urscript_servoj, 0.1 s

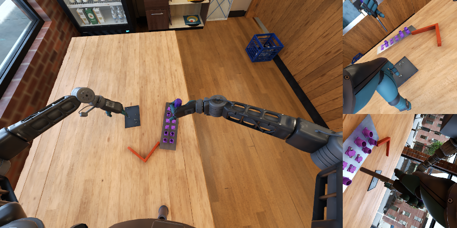R joints 81 41 -105 101 -5 26 -4, 506 51 194, 59 75 -29, -79 61 -1, 0, tips 66 95 79, 21 30 72, 5 27 64, -12 29 63. L joints 44 71 -62 96 101 -62 -67, 465 361 49, -2 14 -99, -17 97 14, 55, tips 15 1 124, 15 -94 125, 6 -44 74, -10 -40 66. Torso joints 322. Base. Head 7 66. Camera 219 7 703, 41 5 -91, 12 -99 0
servoj([1.4106, 0.7113, -1.8263, 1.7667, -0.0872, 0.4602, -0.0737]) # right
rq_move(255) # right
set_thumb([0.066, 0.095, 0.079]) # right
set_index([0.021, 0.030, 0.072]) # right
set_middle([0.005, 0.027, 0.064]) # right
set_ring([-0.012, 0.029, 0.063]) # right
servoj([0.7679, 1.2357, -1.0756, 1.6730, 1.7699, -1.0779, -1.1616]) # left
rq_move(110) # left
set_thumb([0.015, 0.001, 0.124]) # left
set_index([0.015, -0.094, 0.125]) # left
set_middle([0.006, -0.044, 0.074]) # left
set_ring([-0.010, -0.040, 0.066]) # left
set_torso([0.322])
set_base([0.000, 0.000, 0.0000])
set_head([0.1225, 1.1442])

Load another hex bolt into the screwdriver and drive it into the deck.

servoj([1.4173, 0.7104, -1.8311, 1.7670, -0.0878, 0.4600, -0.0666]) # right
set_thumb([0.064, 0.096, 0.079]) # right
set_index([0.021, 0.030, 0.067]) # right
set_middle([0.005, 0.030, 0.060]) # right
set_ring([-0.012, 0.032, 0.059]) # right
servoj([0.7708, 1.2323, -1.0750, 1.6717, 1.7681, -1.0807, -1.1588]) # left
rq_move(123) # left
set_thumb([0.015, -0.003, 0.123]) # left
set_index([0.015, -0.088, 0.122]) # left
set_base([0.000, 0.000, 0.0001])
